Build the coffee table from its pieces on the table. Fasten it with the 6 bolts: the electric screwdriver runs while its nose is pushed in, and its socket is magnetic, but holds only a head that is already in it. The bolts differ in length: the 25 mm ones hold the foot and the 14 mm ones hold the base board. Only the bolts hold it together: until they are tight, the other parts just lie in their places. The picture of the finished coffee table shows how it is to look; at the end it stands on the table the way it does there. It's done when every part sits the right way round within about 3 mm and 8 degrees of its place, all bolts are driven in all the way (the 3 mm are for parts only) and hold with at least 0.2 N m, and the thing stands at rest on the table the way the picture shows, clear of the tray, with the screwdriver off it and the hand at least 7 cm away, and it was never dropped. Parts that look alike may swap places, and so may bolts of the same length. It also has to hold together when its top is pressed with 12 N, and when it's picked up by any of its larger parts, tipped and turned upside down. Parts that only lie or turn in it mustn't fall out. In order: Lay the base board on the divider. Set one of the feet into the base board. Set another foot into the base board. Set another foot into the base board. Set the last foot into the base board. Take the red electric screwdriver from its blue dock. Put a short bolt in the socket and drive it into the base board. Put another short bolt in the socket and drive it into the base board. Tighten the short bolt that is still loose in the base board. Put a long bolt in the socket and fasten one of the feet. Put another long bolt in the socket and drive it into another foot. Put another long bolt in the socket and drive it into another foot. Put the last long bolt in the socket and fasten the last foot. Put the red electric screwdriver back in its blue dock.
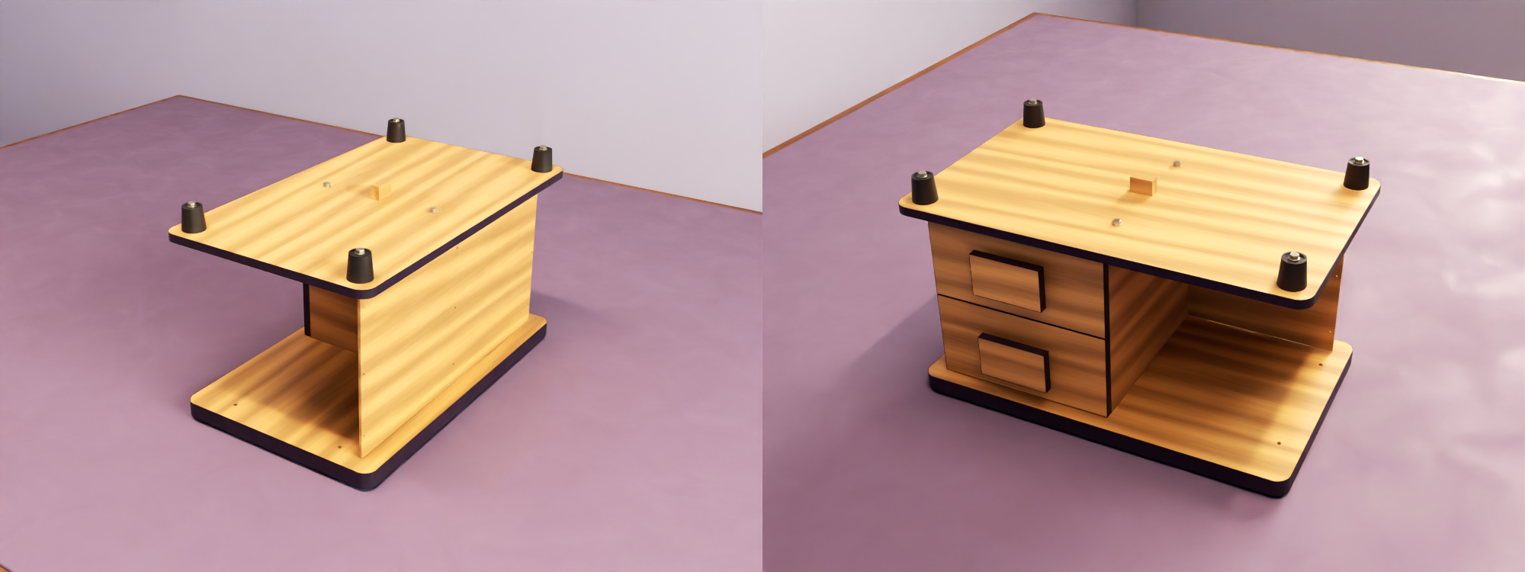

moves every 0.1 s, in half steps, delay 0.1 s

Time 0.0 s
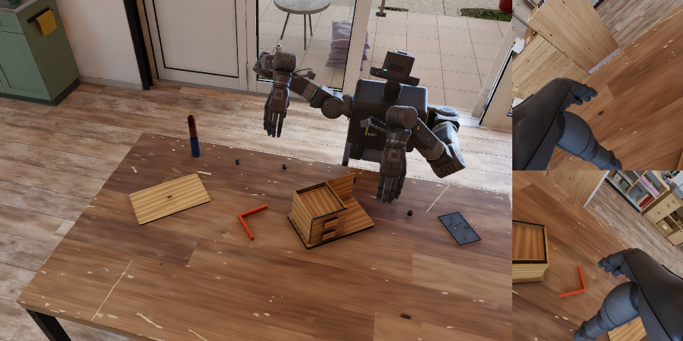C543 R523733559503600499475500403096t515488623i521606624m504606625r487607622l472604602e512723649 L600737485500600500526500596096t515512623i521394624m504394625r487393622l472396602e665742518

R502498502 L502498502
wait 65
R505490503 L505490503
R505474505498500500500e504476509 L505474505498500500500
R504458507e507454515 L504456507
R504444507e507434517 L504442507e486456523
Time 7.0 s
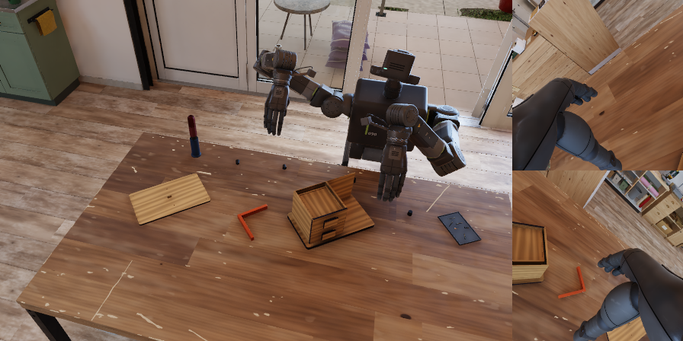C543 R523727560502600499475499403096t515488623i521606624m504606625r487607622l472604602e513717651 L601731486500600499526501596096t515512623i521394624m504394625r487393622l472396602e665736520

R503442504e509426515 L503442505
R502436500e509416513 L502438500
R504438497e504416511 L504438497e485444527
R504438497e500420510 L504442497
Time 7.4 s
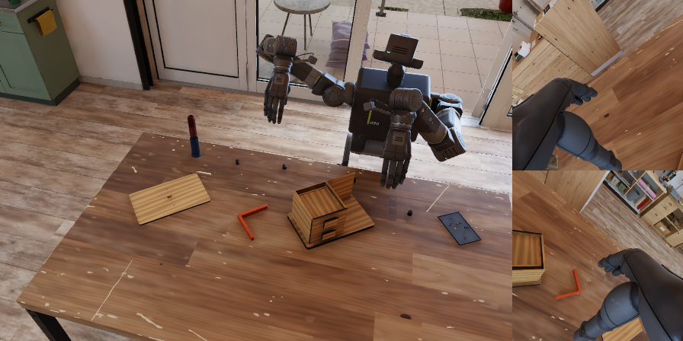C543 R523714560503600499475500403096t515488623i521606624m504606625r487607622l472604602e516701653 L601718486500600500526500596096t515512623i521394624m504394625r487393622l472396602e662725525

R502446498e496428509 L502450500
R502460500e491442506 L502462498e485466519
R502476500500500500500e487462505 L502476498
R502490498 L502492498502500500500e482500512
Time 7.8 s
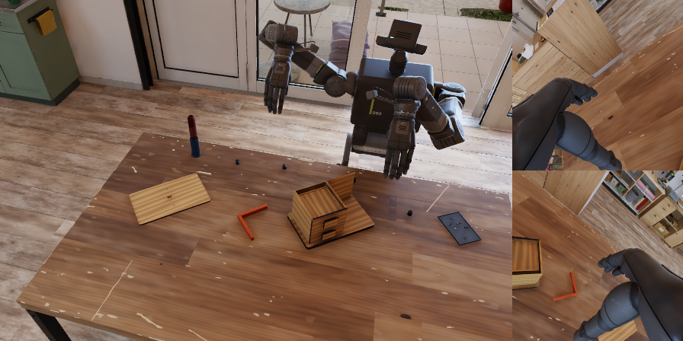C543 R523707560503600499475500403096t515488623i521606624m504606625r487607622l472604602e517690654 L601711486500600500526500596096t515512623i521394624m504394625r487393622l472396602e660718529

R502498498
hold
hold
hold
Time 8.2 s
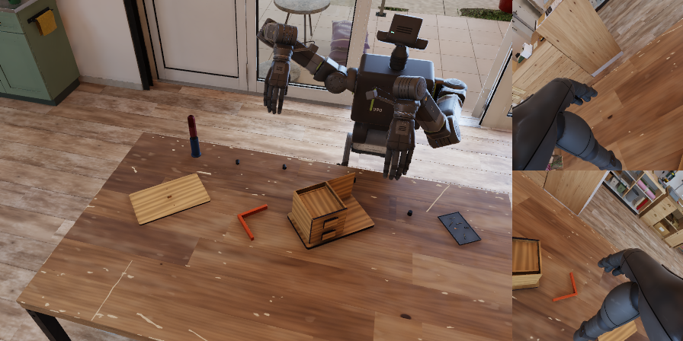C543 R523707559503600499475500403096t515488623i521606624m504606625r487607622l472604602e517689654 L600712485500600500526500596096t515512623i521394624m504394625r487393622l472396602e658719529

hold
hold
hold
L502498502
B500499500
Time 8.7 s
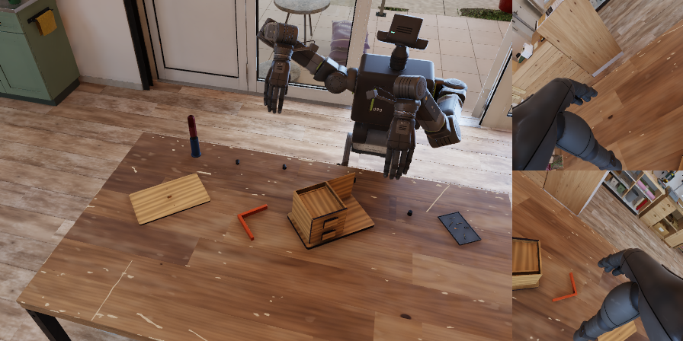C543 R523707559503600499475500403096t515488623i521606624m504606625r487607622l472604602e517689654 L601711485500600500526500596096t515512623i521394624m504394625r487393622l472396602e658718529

L502498502 B500496500
B500491500
B499486500
B499481500
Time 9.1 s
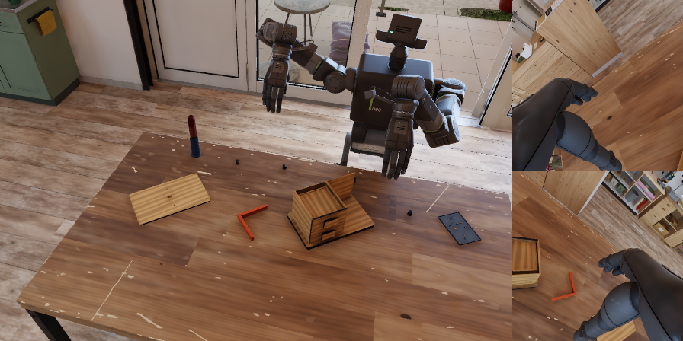C543 R520707560502600499475500403096t515488623i521606624m504606625r487607622l472604602e513689655 L598712486500600500526500596096t515512623i521394624m504394625r487393622l472396602e655718530

B499476500
B499471500
B498467500
B498463500
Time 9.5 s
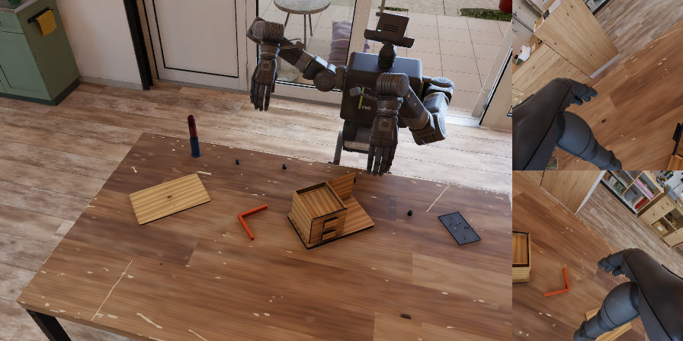C543 R508707564503600499475500403096t515488623i521606624m504606625r487607622l472604602e501689659 L585712490500600500526500596096t515512623i521394624m504394625r487393622l472396602e643718534

B498459500
B498455500
B498451500
B498449500
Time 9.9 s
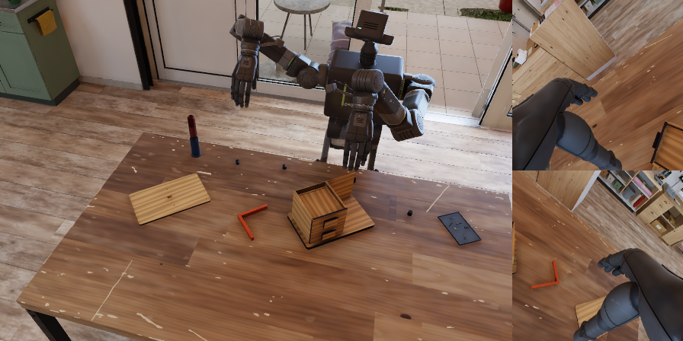C543 R489707570503600499475500403096t515488623i521606624m504606625r487607622l472604602e483689665 L567711496500600500526500596096t515512623i521394624m504394625r487393622l472396602e624718540

B498447500
B498445500
B498442500
B497440500
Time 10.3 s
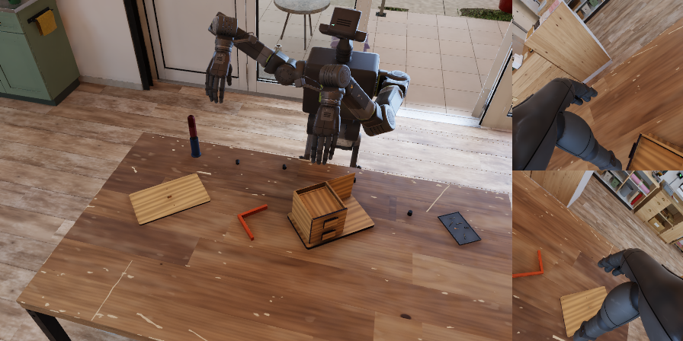C543 R463707578503600499475500403096t515488623i521606624m504606625r487607622l472604602e460689672 L541711504500600500526500596096t515512623i521394624m504394625r487393622l472396602e601718547

B497439500
B497439500
B498439500
B498439500
